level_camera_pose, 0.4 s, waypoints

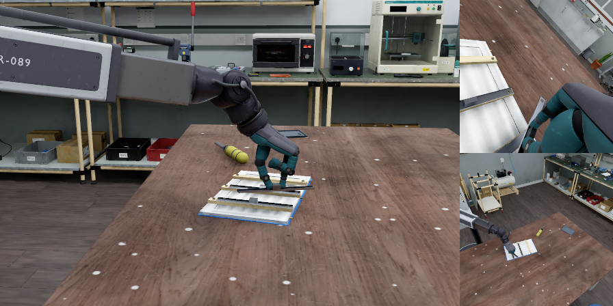R 98 339 1016, -4 100 -2, 98 4 19, 0, tips 16 33 122, 16 61 122, 7 32 73, -8 29 66, -17 31 59. Base. Camera 1165, 0 26 97, 100 0 0
R524585504496600498598504519000t500500500i500500500m500500500r500500500l500500500 B500500500

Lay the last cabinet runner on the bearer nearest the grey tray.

R528585540496600500598504479000t501507498i500495499r499501499l501499501
